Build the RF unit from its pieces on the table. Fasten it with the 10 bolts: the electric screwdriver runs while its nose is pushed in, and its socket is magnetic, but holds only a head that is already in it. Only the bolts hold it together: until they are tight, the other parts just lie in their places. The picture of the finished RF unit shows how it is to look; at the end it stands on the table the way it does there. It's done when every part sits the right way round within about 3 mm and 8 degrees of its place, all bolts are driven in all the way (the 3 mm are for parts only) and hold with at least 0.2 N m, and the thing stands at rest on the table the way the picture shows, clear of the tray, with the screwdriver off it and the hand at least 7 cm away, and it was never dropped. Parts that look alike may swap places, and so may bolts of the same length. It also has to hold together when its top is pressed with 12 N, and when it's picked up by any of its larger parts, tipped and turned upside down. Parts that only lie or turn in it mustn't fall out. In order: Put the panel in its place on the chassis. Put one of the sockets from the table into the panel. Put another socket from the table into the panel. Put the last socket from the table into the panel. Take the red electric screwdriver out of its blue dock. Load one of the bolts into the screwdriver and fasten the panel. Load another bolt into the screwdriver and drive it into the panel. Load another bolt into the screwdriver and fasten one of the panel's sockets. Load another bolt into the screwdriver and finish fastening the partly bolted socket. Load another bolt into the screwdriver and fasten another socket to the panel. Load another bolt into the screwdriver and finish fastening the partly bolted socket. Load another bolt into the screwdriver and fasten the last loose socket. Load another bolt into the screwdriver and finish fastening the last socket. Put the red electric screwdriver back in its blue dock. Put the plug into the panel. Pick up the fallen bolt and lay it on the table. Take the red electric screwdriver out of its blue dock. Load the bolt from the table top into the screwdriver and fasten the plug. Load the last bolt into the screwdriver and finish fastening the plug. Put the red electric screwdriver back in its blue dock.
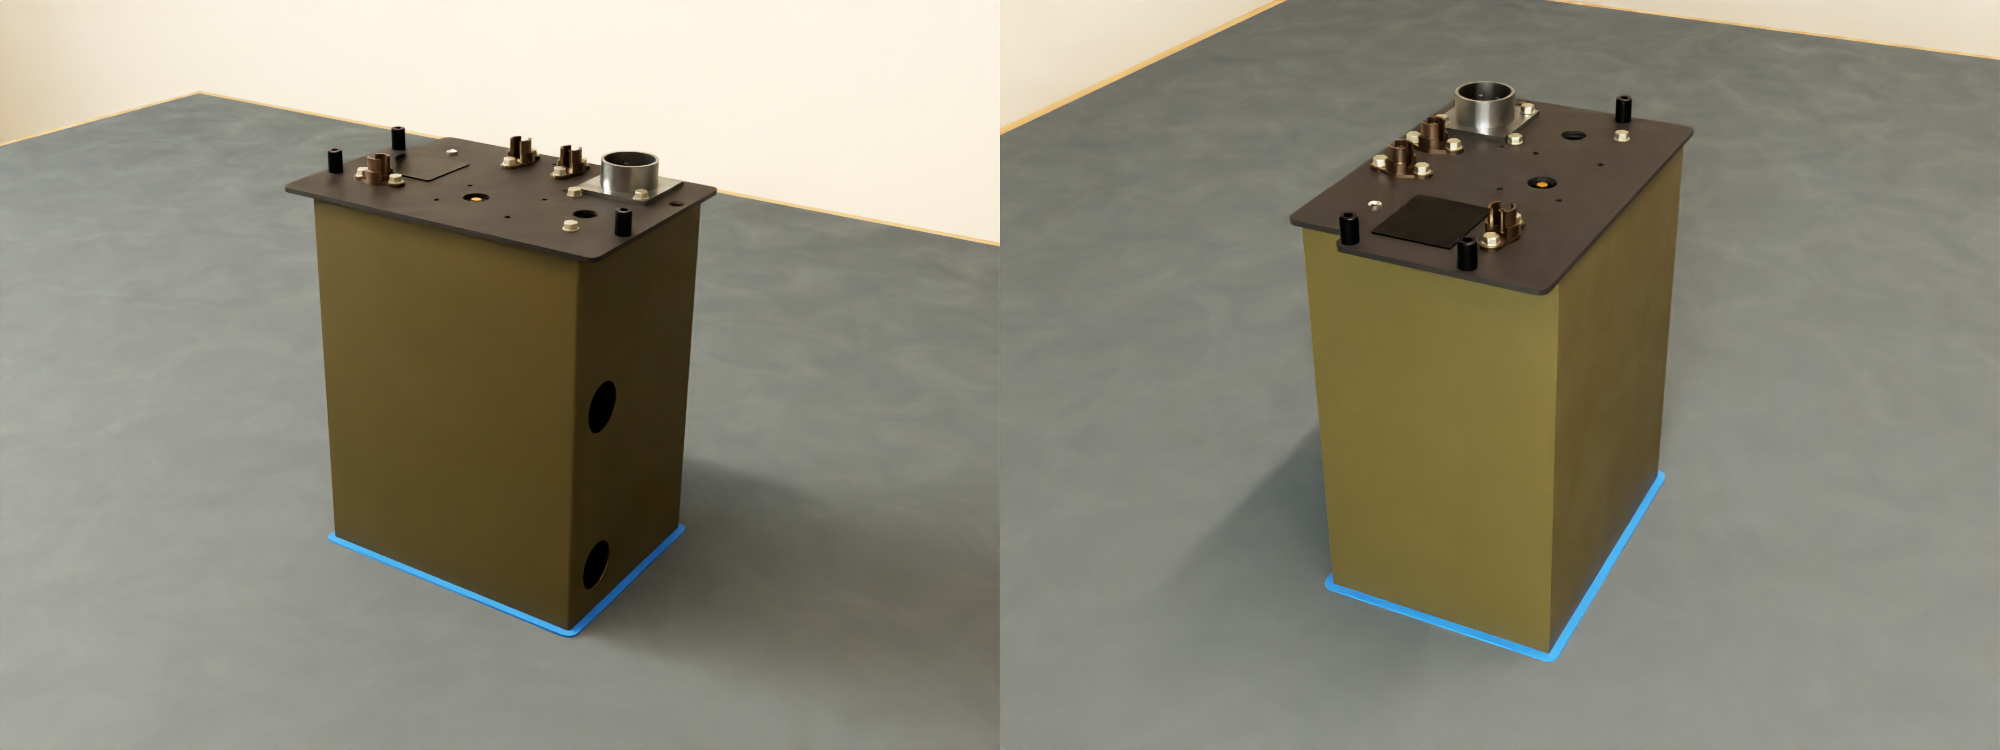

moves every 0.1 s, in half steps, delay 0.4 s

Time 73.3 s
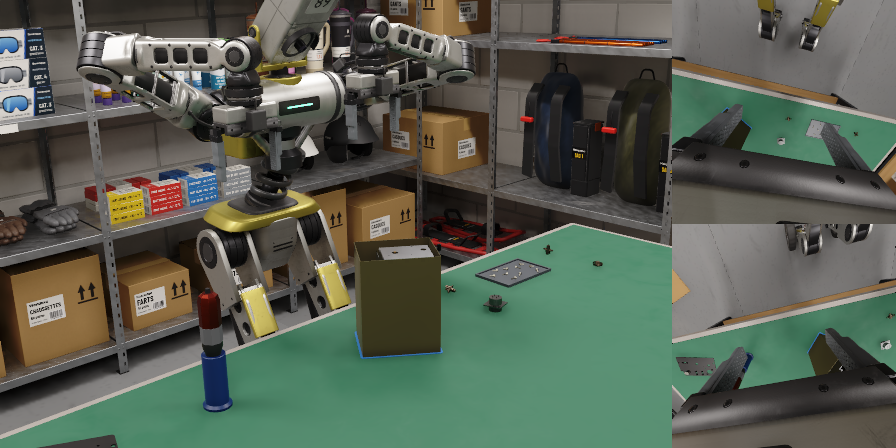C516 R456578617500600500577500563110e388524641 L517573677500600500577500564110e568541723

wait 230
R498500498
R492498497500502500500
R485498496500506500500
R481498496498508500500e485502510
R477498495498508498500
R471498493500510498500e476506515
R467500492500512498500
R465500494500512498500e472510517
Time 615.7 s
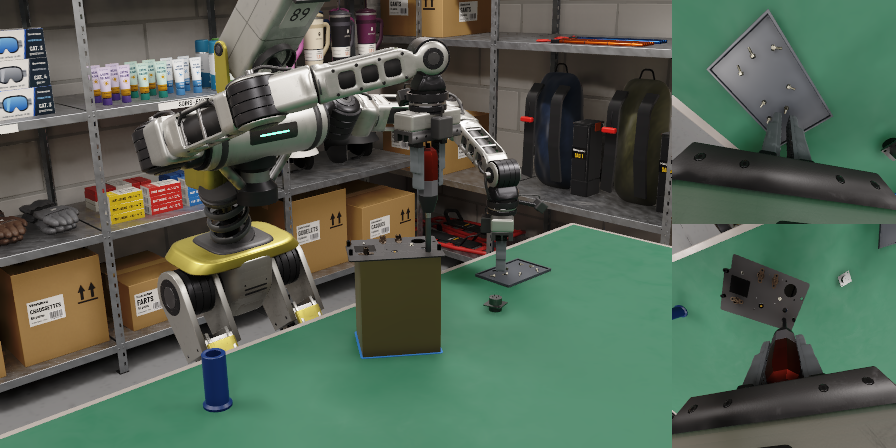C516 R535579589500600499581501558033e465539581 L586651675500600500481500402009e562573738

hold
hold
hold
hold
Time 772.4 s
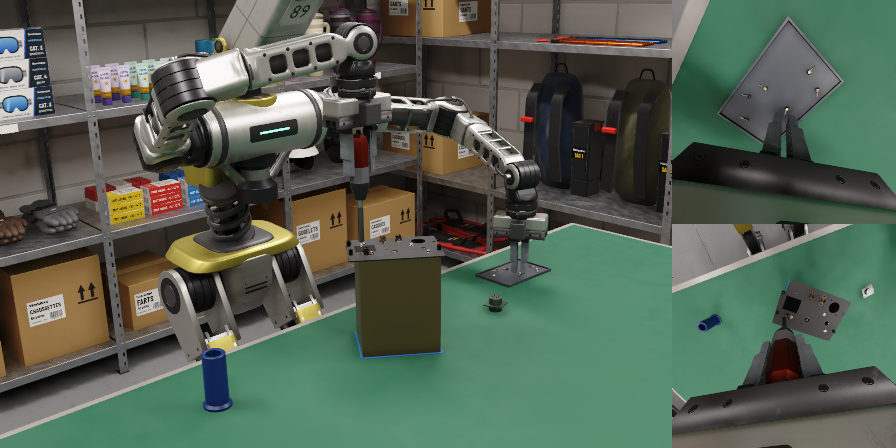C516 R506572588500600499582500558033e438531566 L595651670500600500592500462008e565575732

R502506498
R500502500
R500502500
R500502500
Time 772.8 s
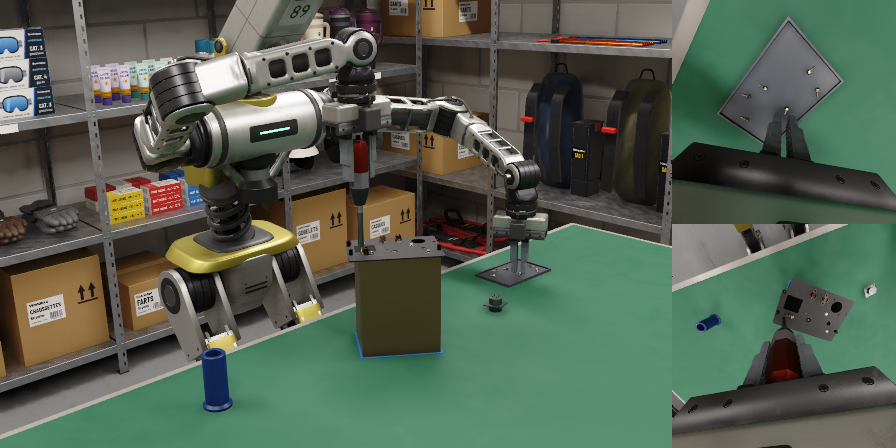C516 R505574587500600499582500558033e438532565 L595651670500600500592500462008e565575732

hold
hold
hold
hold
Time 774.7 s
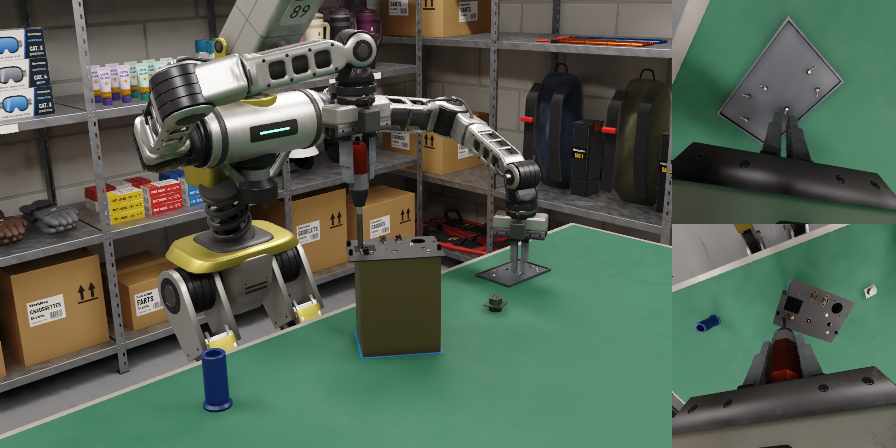C516 R505575588500600499582500558033e438532565 L595651670500600500592500462008e565575732

hold
hold
hold
R500498500
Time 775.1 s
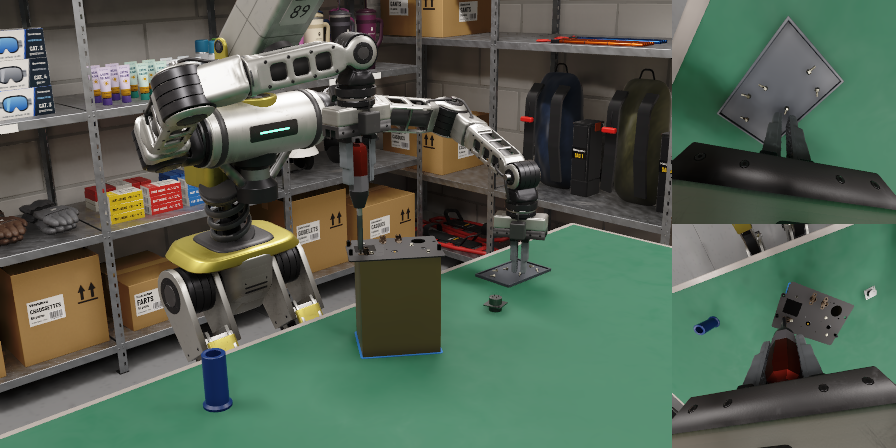C516 R505576589500600499582500558033e438533565 L595651670500600500592500462008e565575732

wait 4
R500502500
R500504500
R502504498
R502502496
R502502498e500496504
R502500502
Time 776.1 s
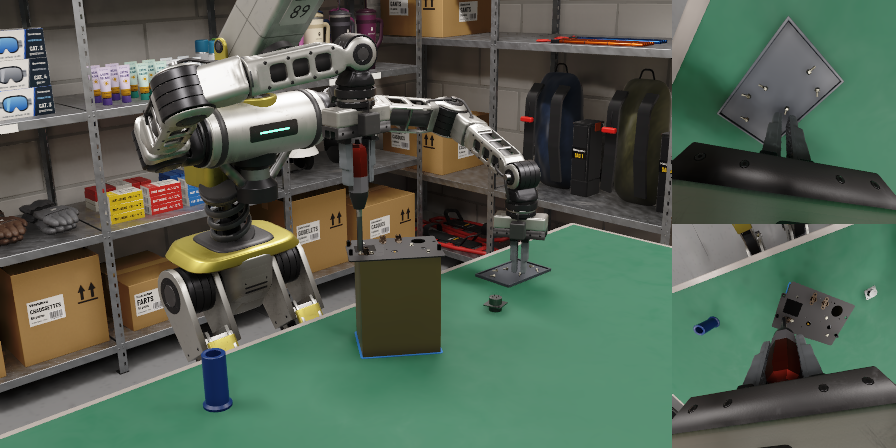C516 R505576589500600499582500558033e438533565 L595651670500600500592500462008e565575732

R500500504
R498500504
hold
R496500502
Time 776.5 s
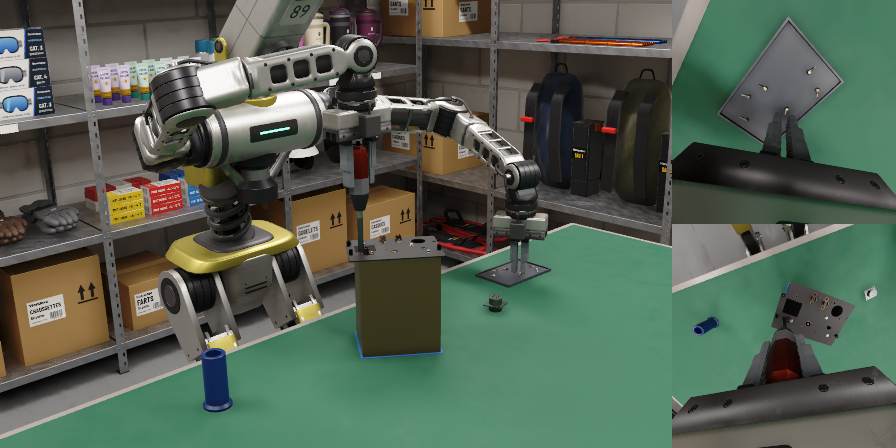C516 R505577589500600500582500558033e438533565 L595652670500600500592500462008e565575732

hold
R498500500 L500500500
R500500498
R500500496
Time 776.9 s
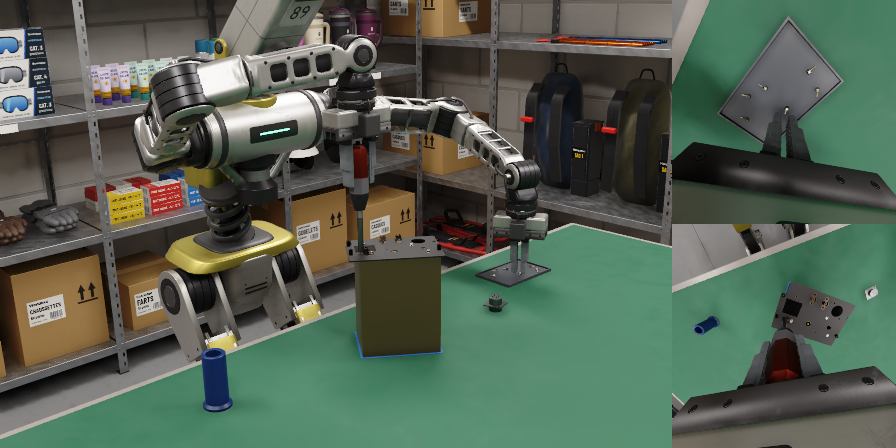C516 R505577589500600499582500558033e438532566 L595651670500600500592500462008e565575732

R502500496
R502500498500500502500
hold
hold
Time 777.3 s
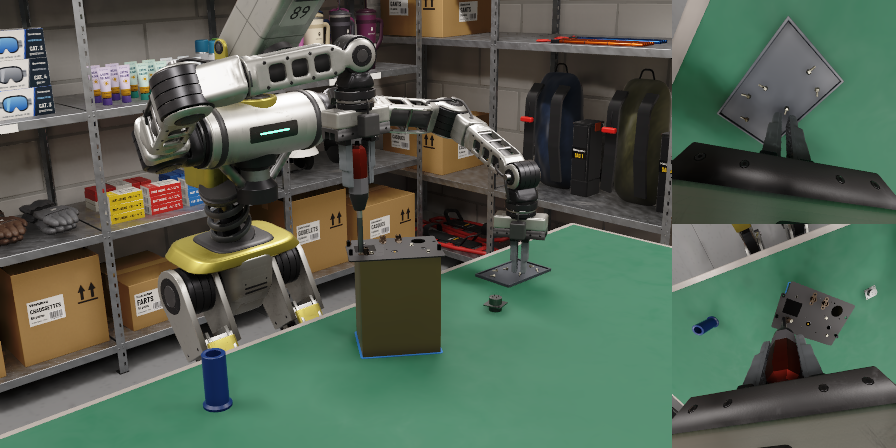C516 R505577589501600499582500558033e437533565 L595651670500600500592500462008e565575732

R498500500
hold
hold
hold
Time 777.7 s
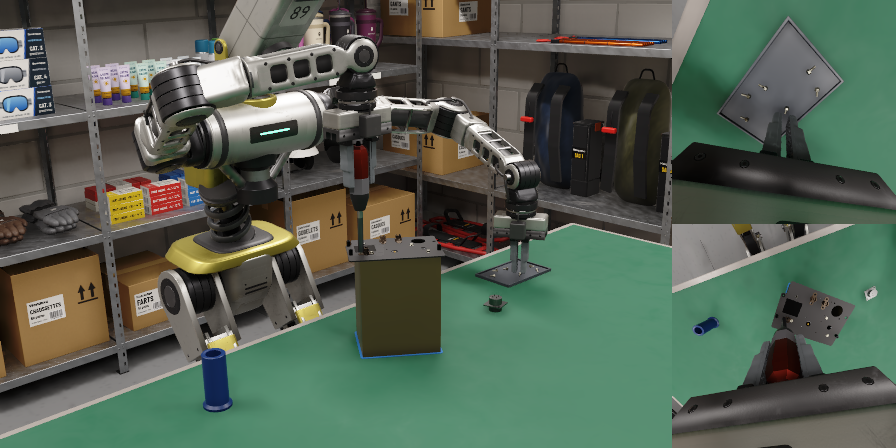C516 R505577589500600500581500558033e438533566 L595651670500600500592500462008e565575732

hold
hold
hold
hold
hold
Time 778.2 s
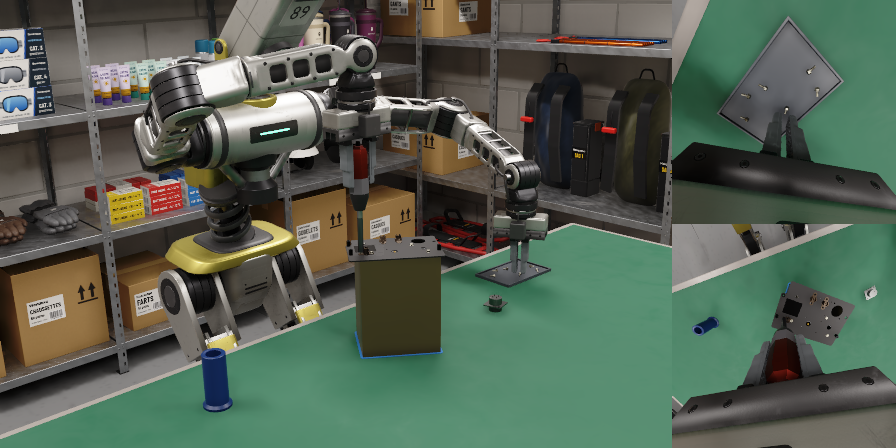C516 R505577589500600500581500558033e438533565 L595651670500600500592500462008e565575732

hold
R500502500
R500504500
R500506500
R498508500
R498508498
R500508498
R500508498
hold
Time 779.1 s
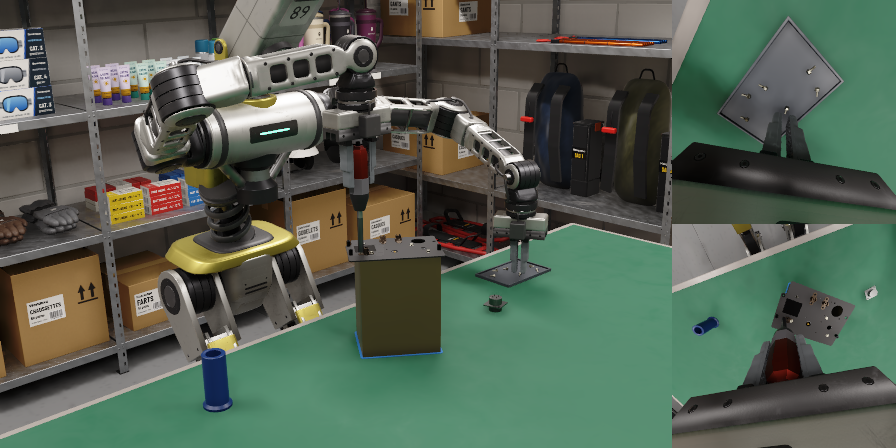C516 R505577589500600500582500558033e438533565 L595651670500600500592500462008e565575732

R498508498
hold
R498510498
hold
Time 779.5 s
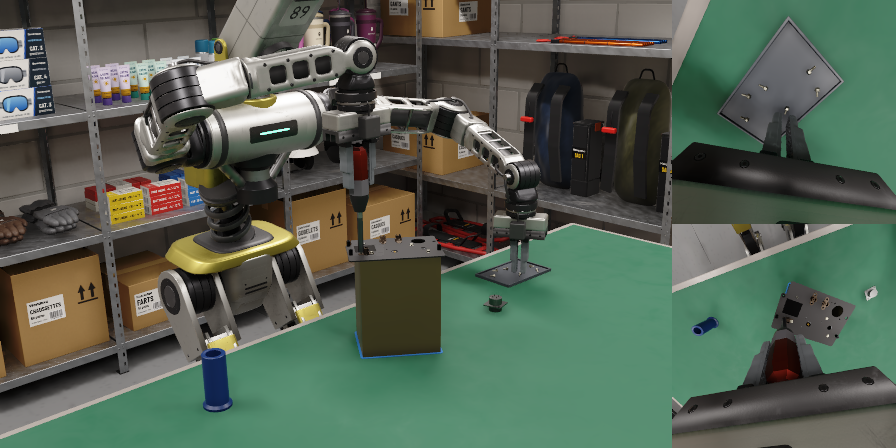C516 R505578589500600500581500558033e438533565 L595651670500600500592500462008e565575732

hold
hold
hold
hold
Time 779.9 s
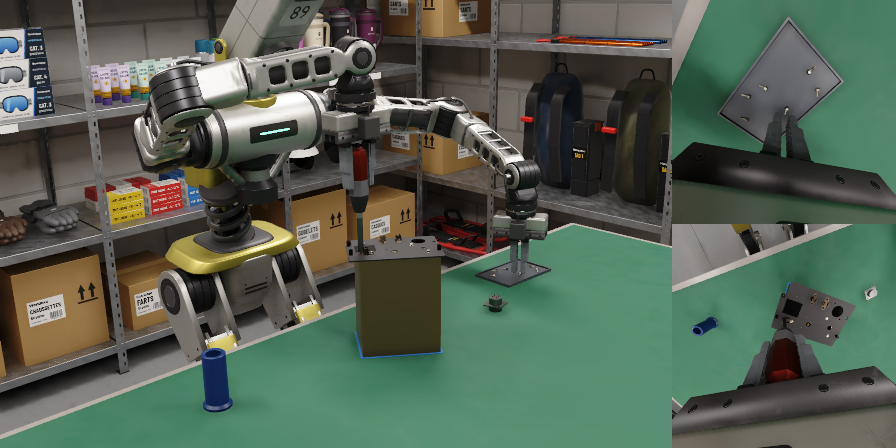C516 R505578589501600500581499558033e437533565 L595651670500600500592500462008e565575732

hold
hold
hold
R500510498
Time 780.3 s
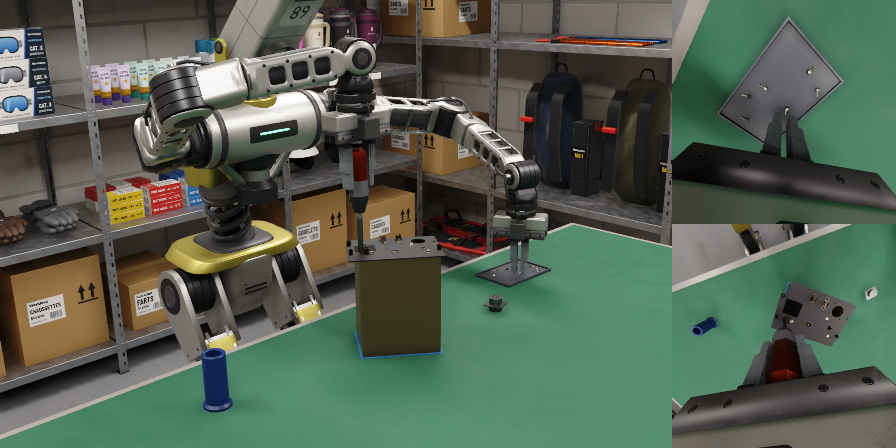C516 R505578589501600500581499558033e437533565 L595651670500600500592500462008e565575732

hold
R500510500
hold
hold
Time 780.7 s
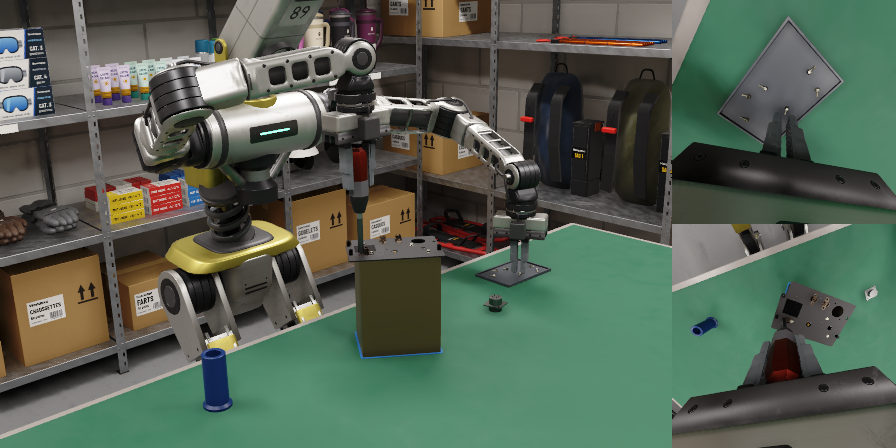C516 R505578589501600500581499558033e437533565 L595651670500600500592500462008e565575732

hold
R500510500
hold
R498510500
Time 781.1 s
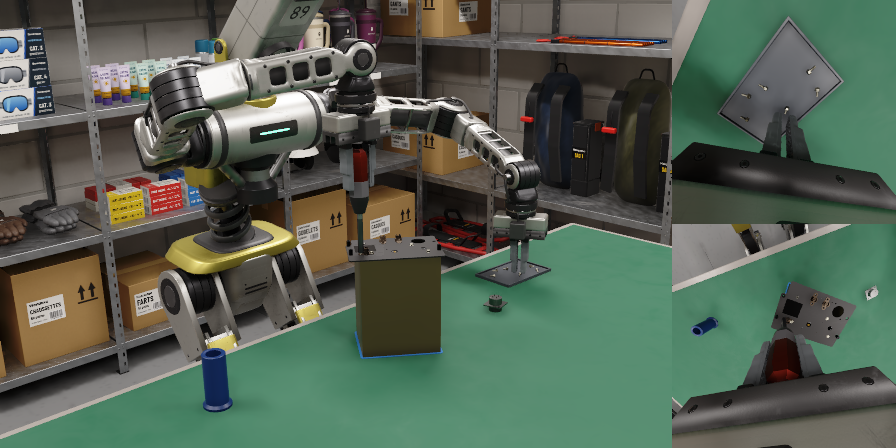C516 R505578589500600500582500558033e437534565 L595651670500600500592500462008e565575732

R498510498
R498510498
hold
hold
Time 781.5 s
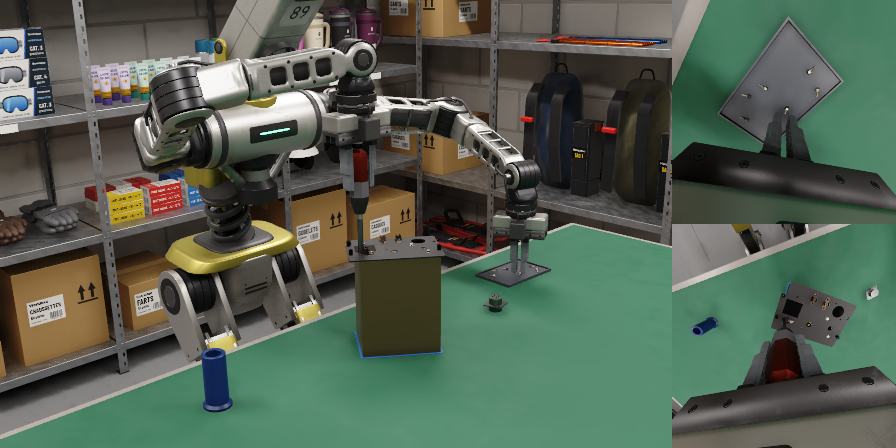C516 R505579589500600499582500558033e438534565 L595651670500600500592500462008e565575732

hold
hold
hold
hold
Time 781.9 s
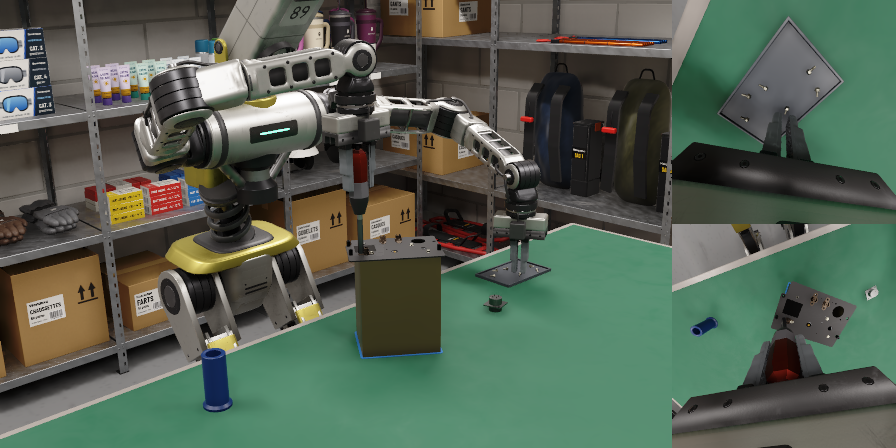C516 R505579589501600500582500558033e437534565 L595651670500600500592500462008e565575732

hold
hold
hold
hold
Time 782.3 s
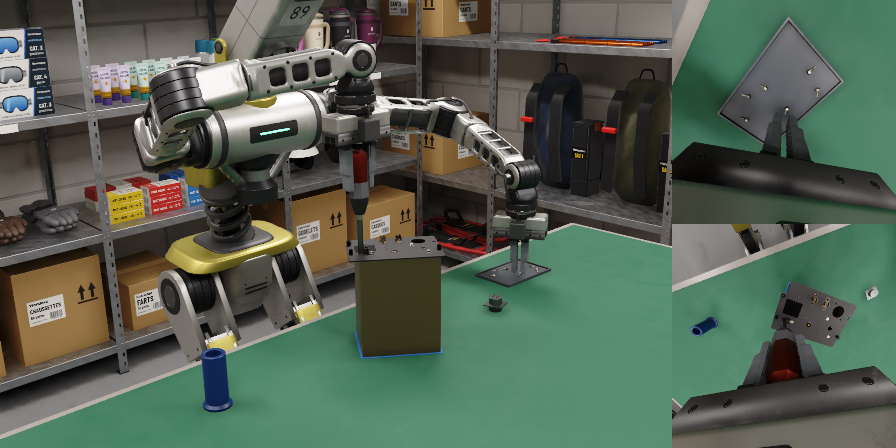C516 R505579589501600500582500558033e437534565 L595651670500600500592500462008e565575732

hold
hold
hold
hold
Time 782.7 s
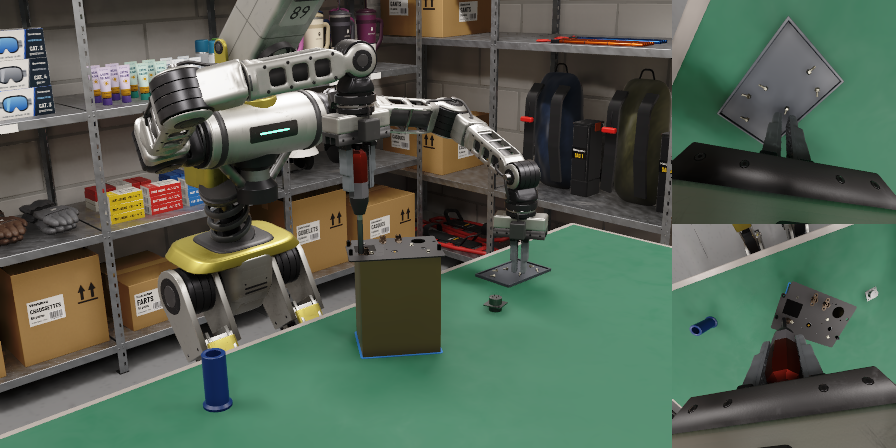C516 R505579589501600499581500559033e437534565 L595651670500600500592500462008e565575732

hold
hold
hold
hold
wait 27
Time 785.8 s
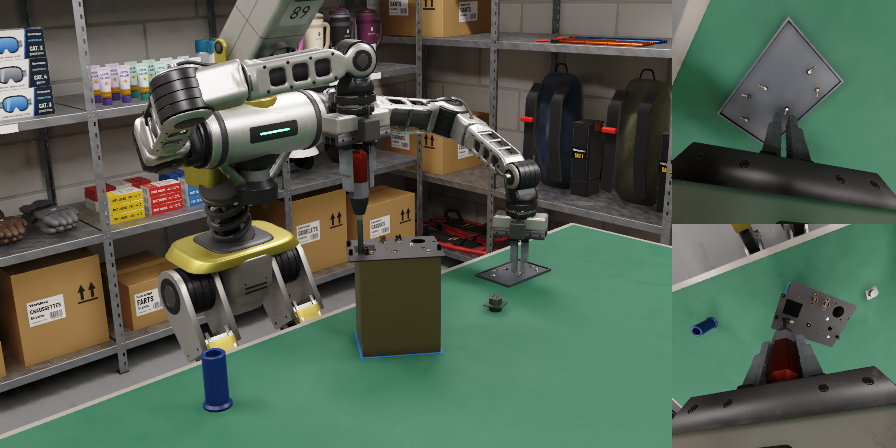C516 R505579589501600500582500558033e437534565 L595651670500600500592500462008e565575732

hold
hold
hold
hold
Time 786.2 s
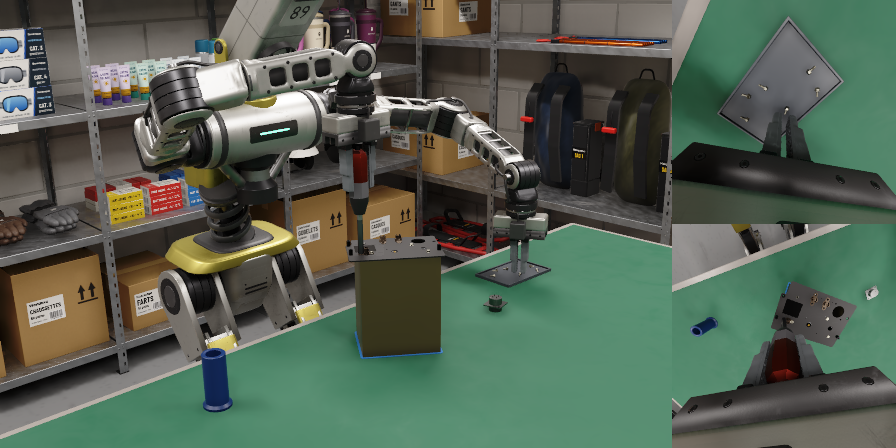C516 R505579589501600500582500558033e437534565 L595651670500600500592500462008e565575732

L500502500
R500506500 L502506500
R500502500 L502510500
R500498500 L502514500
R500492500 L500514500
R500488500 L500510498
R500478500 L500506498
R498468502
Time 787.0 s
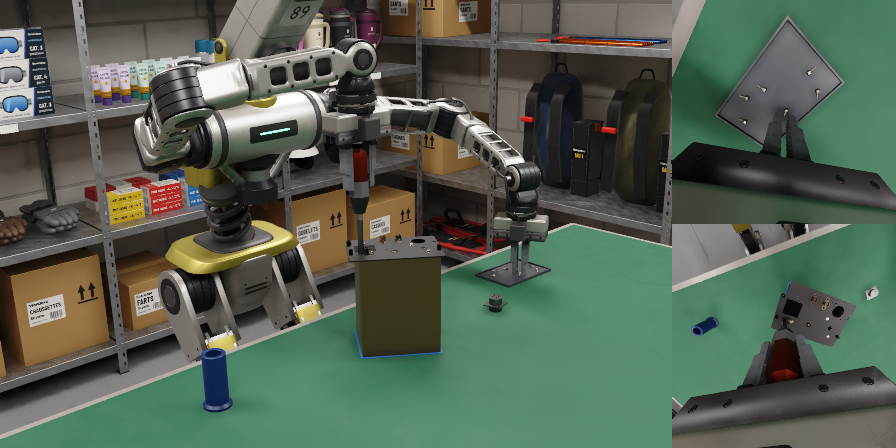C516 R505578589500600499582500558033e438534565 L595653670500600500592500462008e565576732

R500470504 L498502500
R502476500
R500482498
R500490500
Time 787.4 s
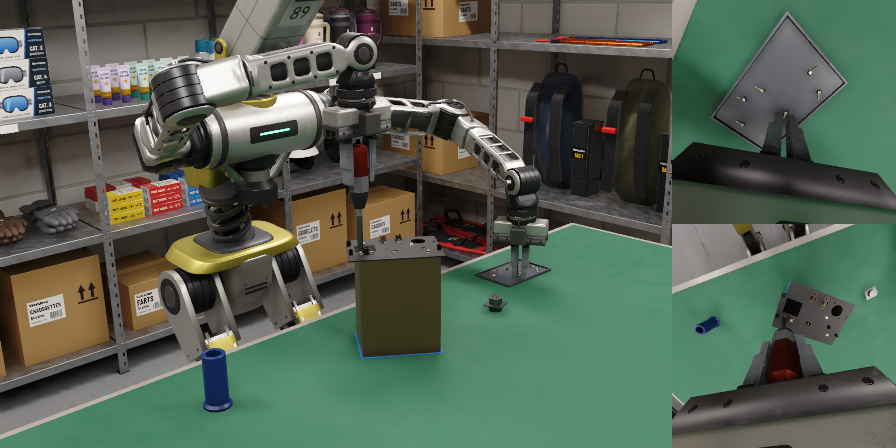C516 R505576589500600500582500558033e438533566 L595655670500600500592500462008e565576731

hold
hold
R500498500
hold
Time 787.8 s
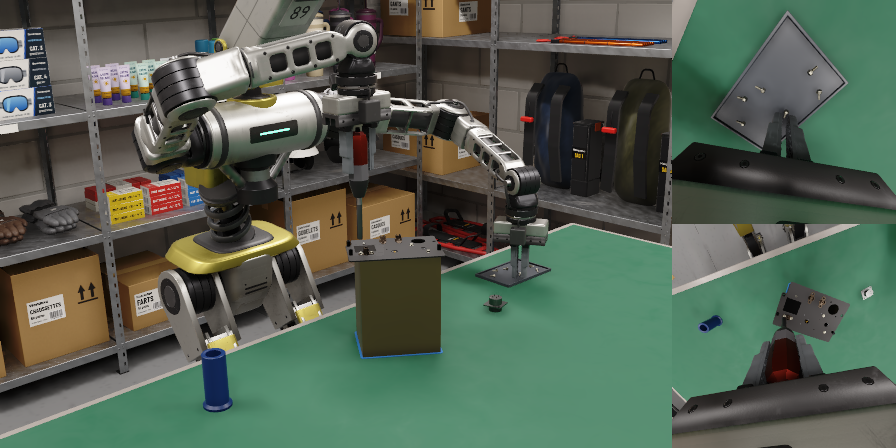C516 R505571589500600500581501558033e438531567 L595655670500600500592500462008e565576731

hold
hold
L500502500500500500492
hold
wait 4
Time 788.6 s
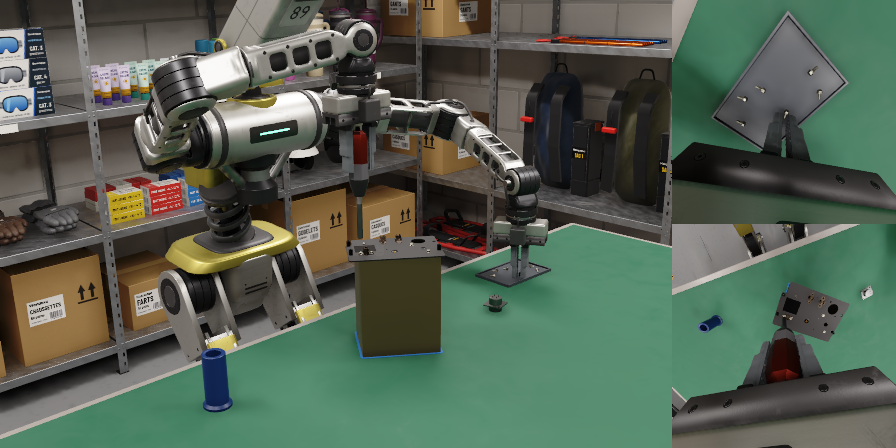C516 R505571589500600500581500558033e438531567 L595655670500600500592500462007e565576731

L500500500
L500498502
L500492502
L500484500
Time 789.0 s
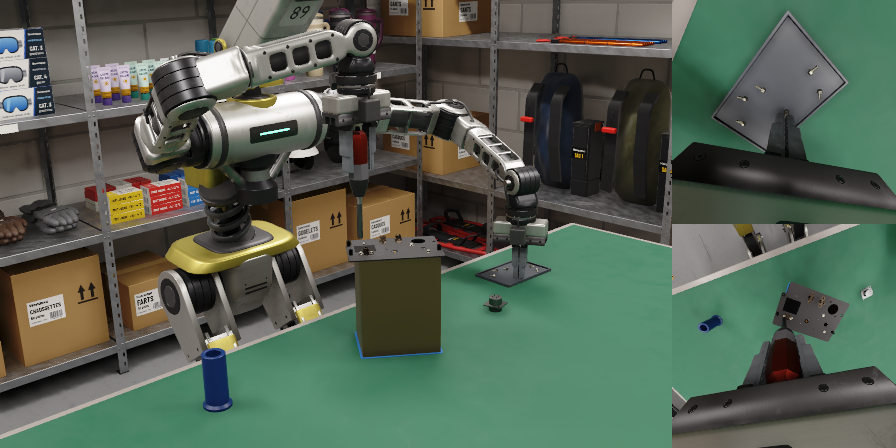C516 R505571589500600500582500558033e438531567 L595655670500600500592500462001e565576731

L500482500
L502486500
L502492500
hold
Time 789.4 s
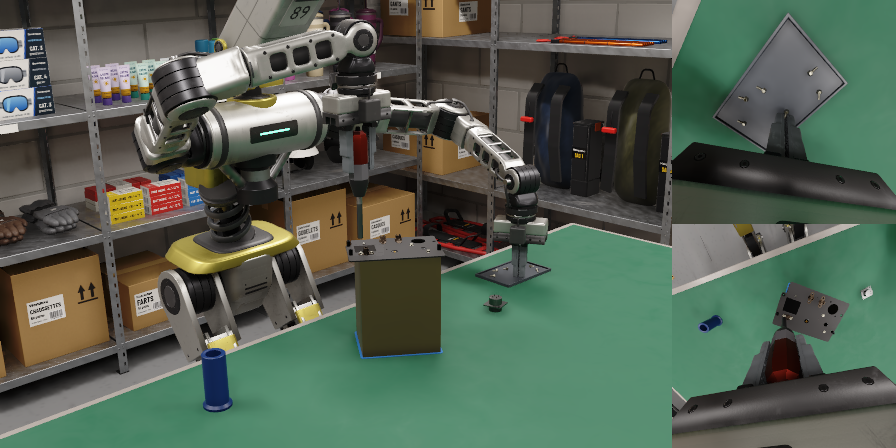C516 R505571589500600500582500558033e438531567 L595654670500600500592500462002e565576732

hold
hold
hold
hold
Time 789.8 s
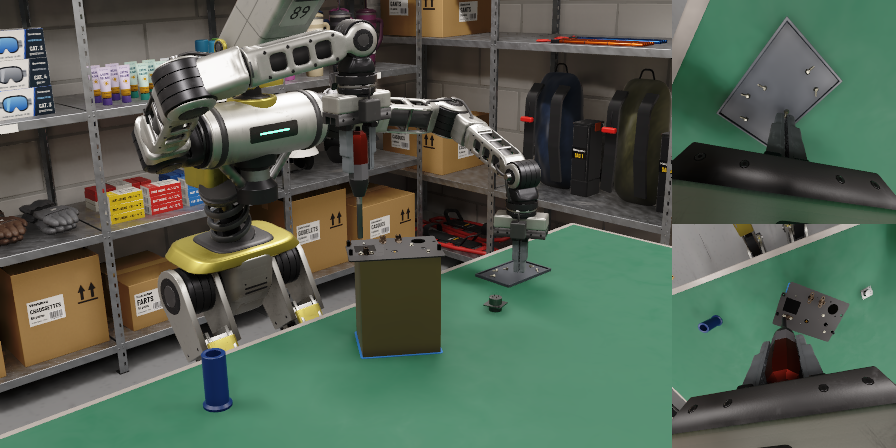C516 R505571589500600500582500558033e438531567 L595651670500600500592500462002e565575732

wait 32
L498498500
R503492508 L496492498500502500500
R508486517 L494486497498508502500
R518480532 L489480493494518505500
R526480547e531478529 L481478488491530507500
R532482565 L470474481487546512500
R537484576 L461474478483558512500
R542496584 L455474475477568513500
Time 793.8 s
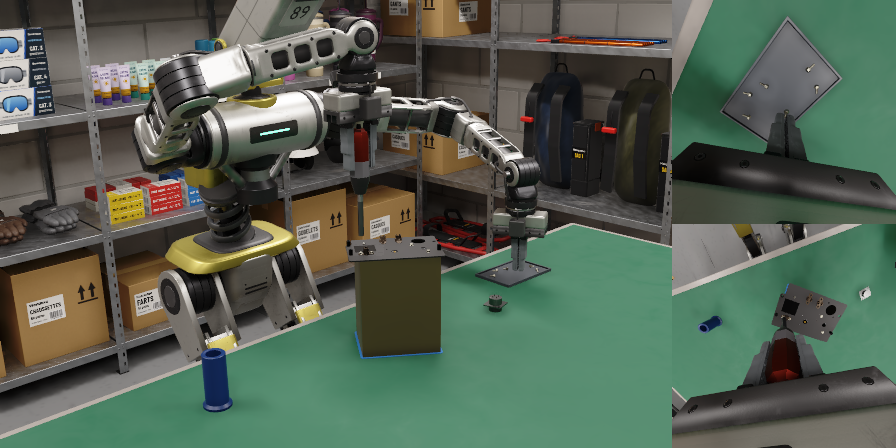C516 R506570591500600500582500558033e439530568 L594650670500600500591500459002e565575733

R542510586 L450474471471576513500
R540526582 L450476469467580512500
R536536572 L450480471465578510500
R533538559e538508536 L448480472462576506500
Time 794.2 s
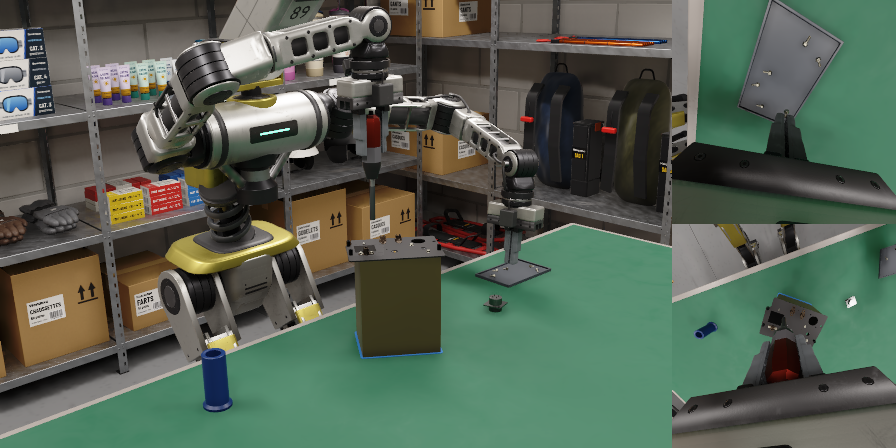C516 R513566604500600499582501558033e448526575 L588644666491599492574501432002e564573735

R525532545 L446478472458576505500
R516524530 L448478472454574501500
R510516517 L452480471452570499500e500494502
R505508506 L452476471447568498500
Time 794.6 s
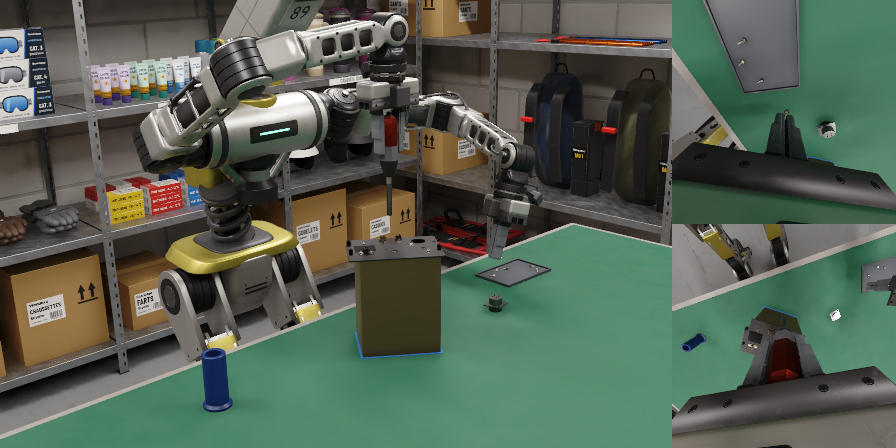C516 R521571621500600499582501558033e460526585 L578639660474594479526486404002e563573736

R500500502 L453472473445566494500
L451474475443564492500
L449476476441562491500
L448476472436558489500
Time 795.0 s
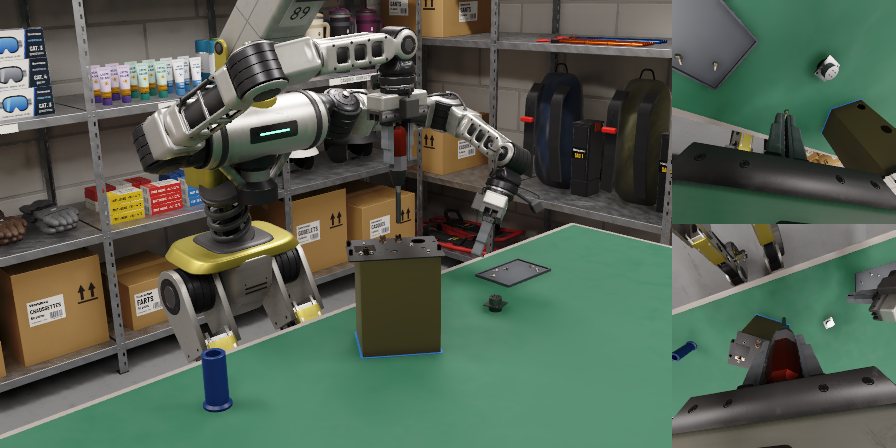C516 R526577628500600499581501558033e465528589 L567635654458585468475455414002e563572737

L450476471434554487500
L450474471432550486500
L446474472430548484500
L446472472428544482500
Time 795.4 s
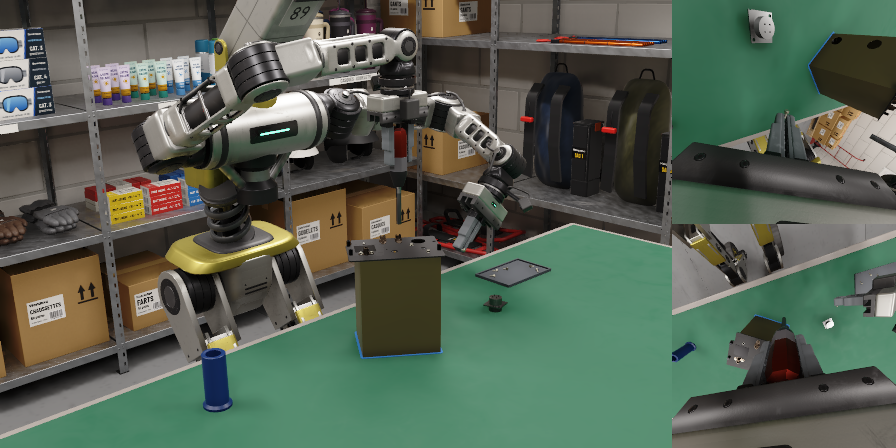C516 R526577629500600499581500558033e465528589 L556629649444572458440430460002e563573737

L451472473425540480500
L453474473425536480500
L455476473427532480500
L457478475436526483500
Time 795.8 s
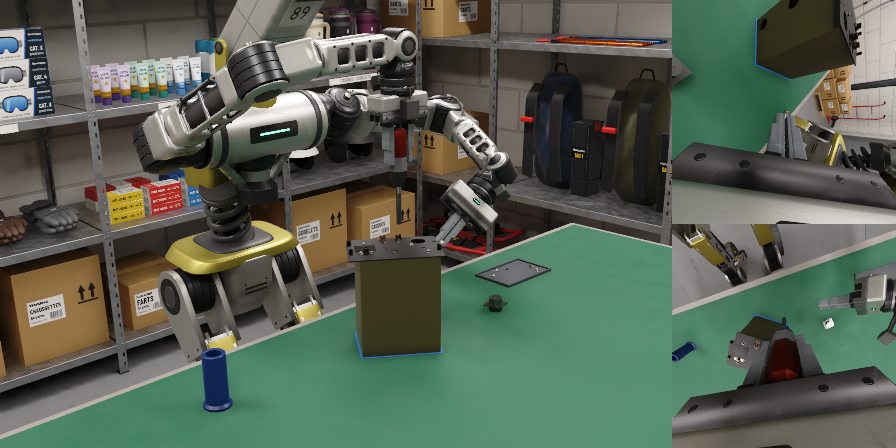C516 R526577629500600499581500558033e465528589 L545624642433555450429433522002e563575737

L459482476446520486500
L466490482460512488500
L472496485475508493500
L478500486488504497500
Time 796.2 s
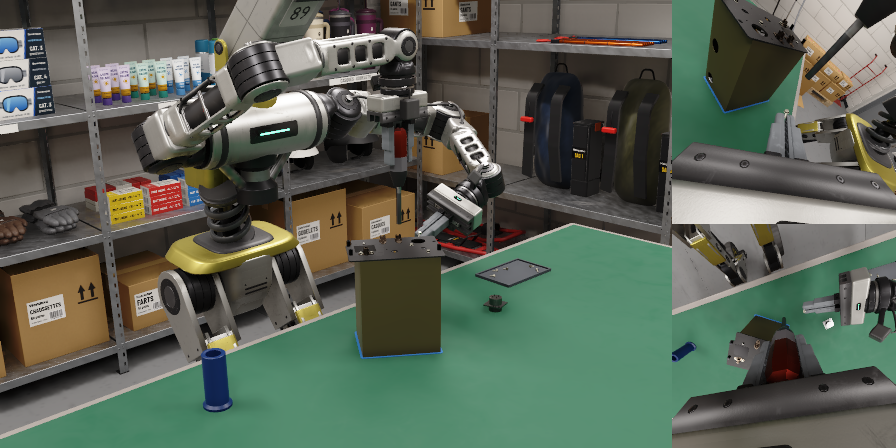C516 R526577628500600499581500558033e465528589 L535618636425536444434469569002e563579735

L485504488494502499500
L489506493
L494504497
L498502498
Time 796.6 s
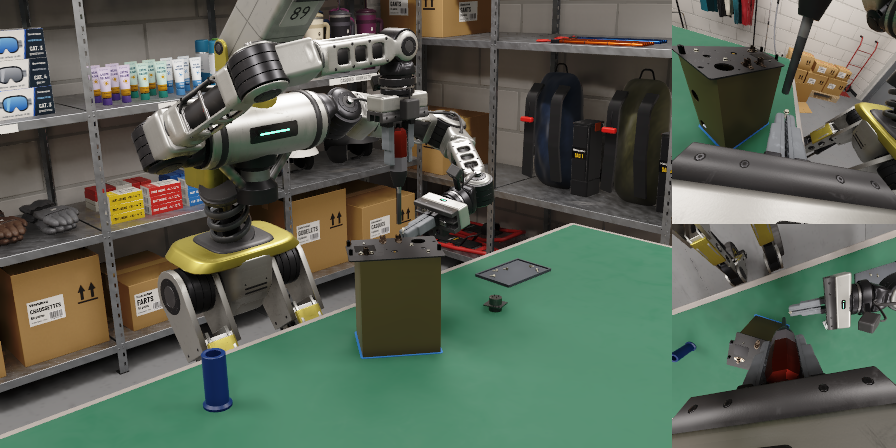C516 R526577628500600499581500558033e465528589 L527616632421525444441498581002e563584733

hold
hold
hold
hold
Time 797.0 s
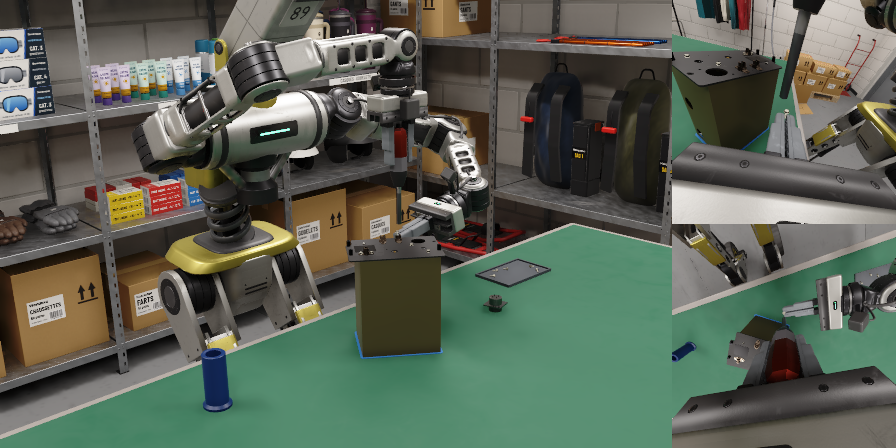C516 R526577628500600499581500558033e465528589 L525617630421523444442500582002e563586731

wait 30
R500500500
R498502504
R497506506
R495512509
R495516509
R494514505
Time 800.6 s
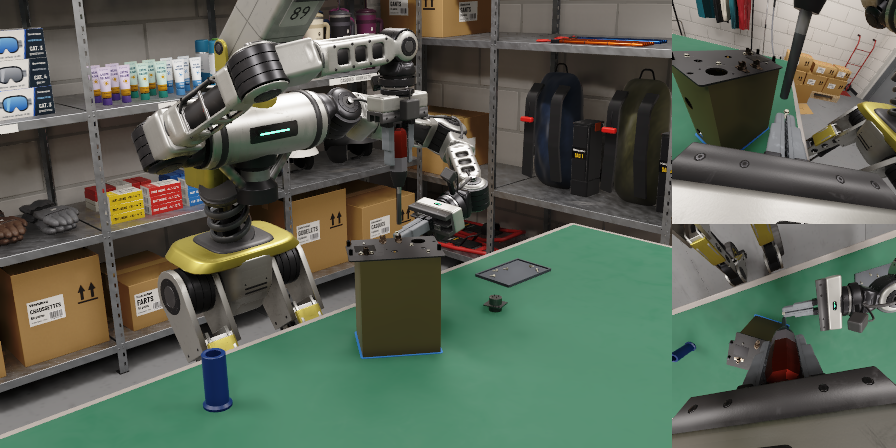C516 R526578628500600499581500558033e465528589 L525617630421523444442500581002e563586731

R498510502
R500504500
R500502500
hold
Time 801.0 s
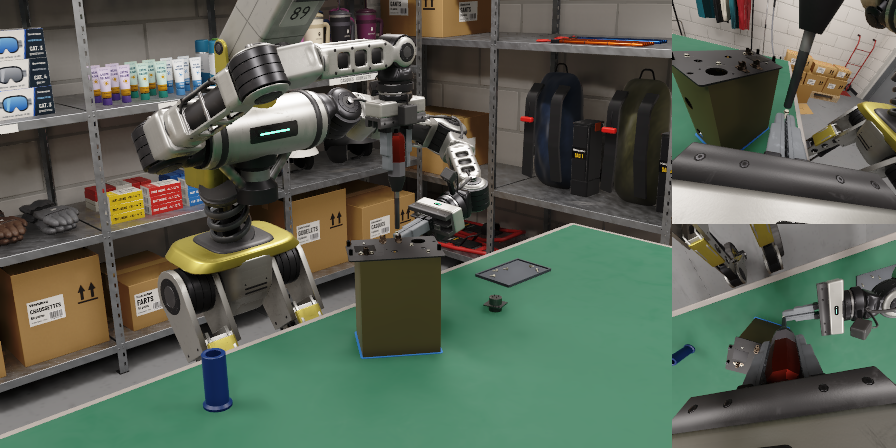C516 R525581630500600499581500558033e466529589 L525617630421523444442500581002e563586731

R500500502
hold
R498500502 L500498500
hold
R496500500
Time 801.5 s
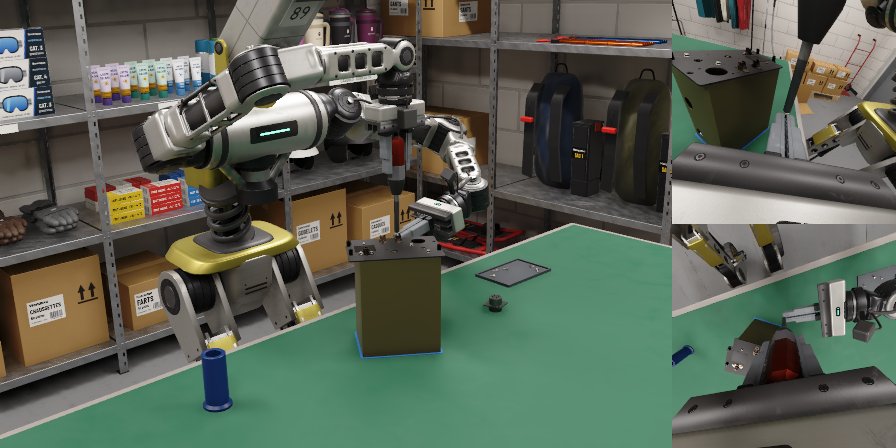C516 R525582630500600499581500558033e466530589 L525617630421524444442500581002e563586731

R498500500
R500502498
R502502498
R504502498
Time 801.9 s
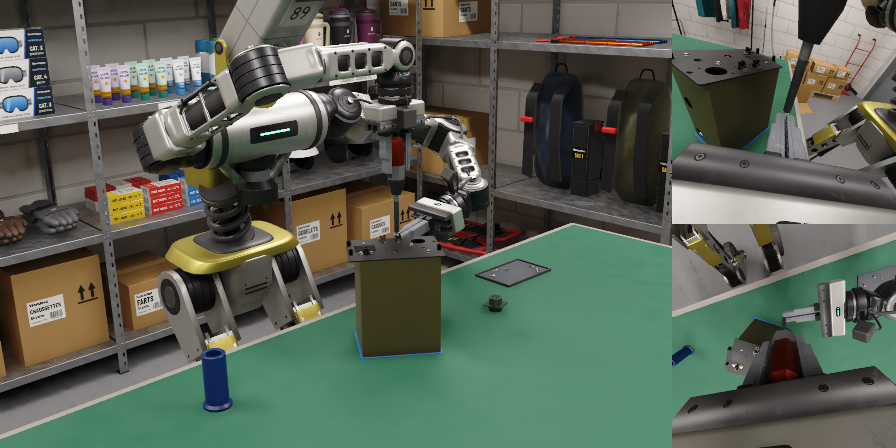C516 R525582630500600499582500558033e466529589 L525617630421524444442500582002e563586731

hold
R502502502
R498502502
R496502500
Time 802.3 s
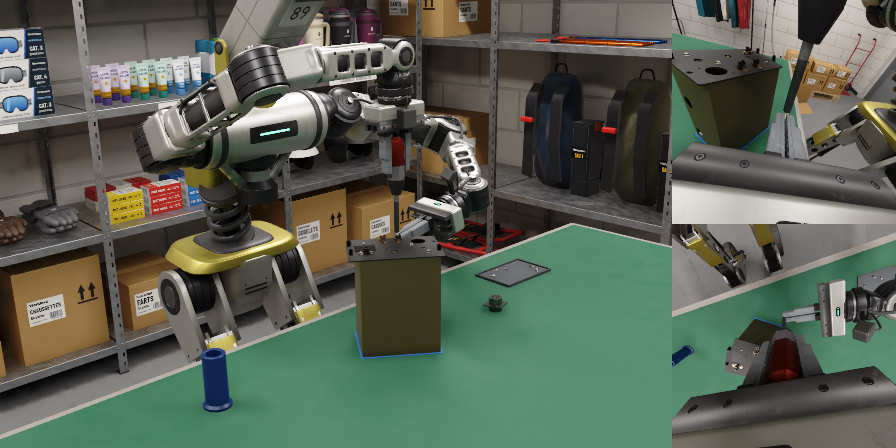C516 R525582630500600499581500558033e466530588 L525617630421524444442500581002e563586731

hold
hold
hold
hold
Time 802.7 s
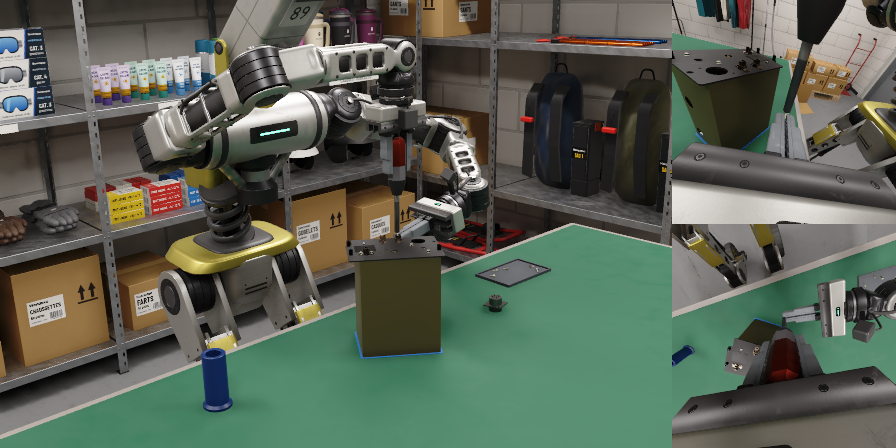C516 R525582630500600499582501558033e466530589 L525617630421524444442500581002e563586731

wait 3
R500502500500492500500
R500502500500468500500
R500500500500448500500
R502500500500440500500
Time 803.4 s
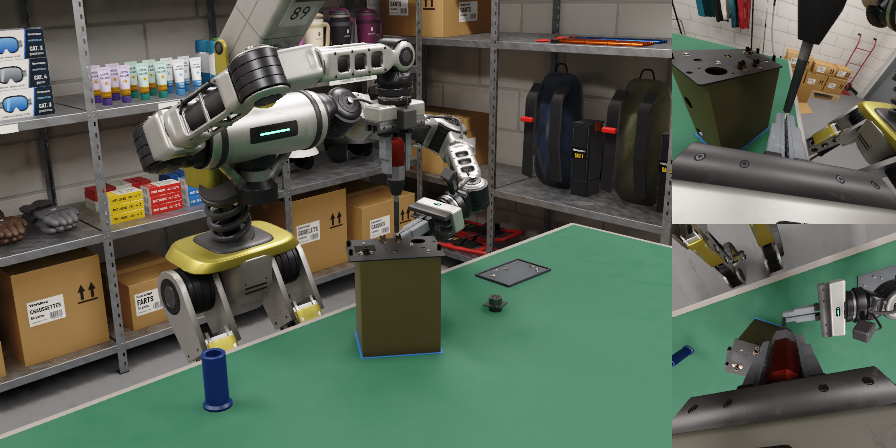C516 R525582630500600500582500558033e466530588 L525617630421524444442500581002e563586731

R502502502500438500500
R500502500500438500500e504510498
R500502500500438500500
R500500500500438500500
